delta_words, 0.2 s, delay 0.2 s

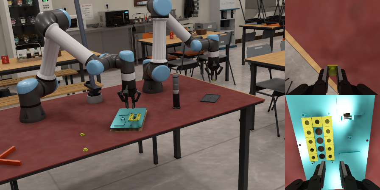R -105 580 1693, -1 100 7, -99 -2 17, 26. L 468 596 2220, 3 100 1, -99 2 13, 14. Camera 1427, -2 30 95, 100 6 0

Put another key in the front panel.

R left 23 up 56 near 25 tipaway 25 cw 18 tipleft 3 open 4 L right 17 up 63 near 71 tipaway 1 cw 8 tipright 5 close 5
